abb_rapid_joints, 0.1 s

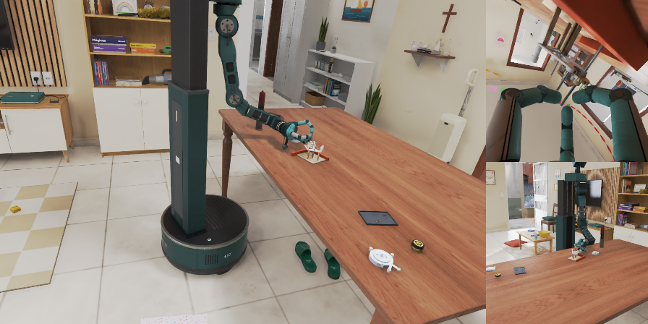R joints 31 4 66 -97 -74 23, 371 -386 105, 45 -89 3, 89 45 1, 20, tips 0 -18 137, 16 9 136, -16 9 137. Torso joints 687. Base. Camera -746 -1351 627, 53 73 -44, 83 -56 8
MoveAbsJ [30.5,3.8,65.7,-97.2,-74.2,23.0], vmax, fine, tool0;
g_MoveTo 19.8;
Set_thumb [0.0,-18.4,136.6];
Set_index [15.6,9.0,136.4];
Set_middle [-15.8,9.1,136.6];
Set_torso [686.8];
Set_base [0.0,0.0,0.0];

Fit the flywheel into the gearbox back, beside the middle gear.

MoveAbsJ [28.7,1.1,69.6,-96.1,-75.8,21.5], vmax, fine, tool0;
Set_thumb [0.0,-17.6,136.6];
Set_index [15.2,9.0,136.6];
Set_middle [-15.7,8.8,136.8];
